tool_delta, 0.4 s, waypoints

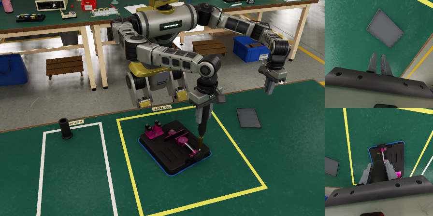R 146 629 787, 0 100 0, -81 0 -59, 34. L 474 688 1053, 0 100 0, -37 0 93, 12. Base. Camera 841, 0 60 80, 100 0 0

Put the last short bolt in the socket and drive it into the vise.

R499500501500500500490 L500500500 B500500500
